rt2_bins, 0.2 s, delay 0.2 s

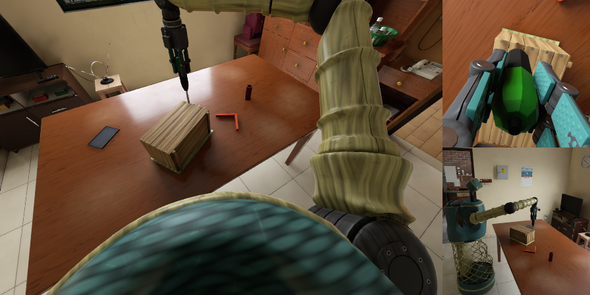R 810 -46 341, 1 1 -100, -75 -66 -1, 31. Base. Head -17 54. Camera 120 -21 677, 56 -17 -81, -28 -96 0

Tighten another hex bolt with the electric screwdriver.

0 128 128 128 128 128 128 206 128 128 128 128 128
